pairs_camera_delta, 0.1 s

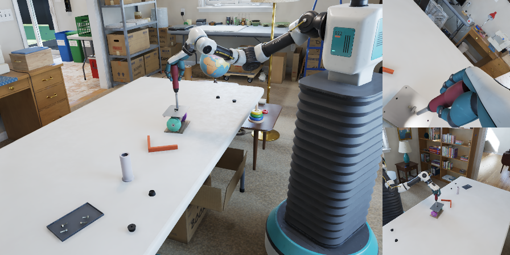R -76 -239 1509, -1 90 44, -99 -8 13, 22, tips 15 30 124, 24 66 125, 7 68 125, -10 43 56, -22 42 51. Base. Camera 682, -4 -90 -43

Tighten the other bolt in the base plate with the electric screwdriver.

position x=+0 y=-7 z=-3 rotation rx=+0.1 ry=+0.0 rz=+0.0 grip=-15 thumb thumb_x=-1 thumb_y=+21 thumb_z=-7 index index_x=-1 index_y=-8 index_z=-2 middle middle_x=-1 middle_y=-13 middle_z=-5 ring ring_x=+0 ring_y=+0 ring_z=+0 little little_x=+1 little_y=-1 little_z=+0 | base forward=+0 left=+0 turn_left=+0.0
